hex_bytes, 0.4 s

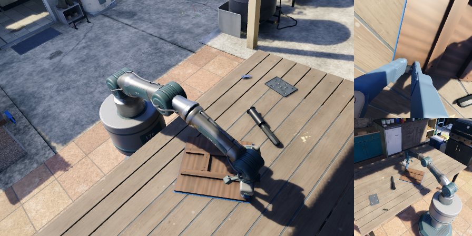R 131 982 509, 4 98 17, 21 -18 96, 16. Base. Camera 1770, -11 72 69, 99 15 0

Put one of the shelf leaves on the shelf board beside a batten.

800800800800800800A6E800800800
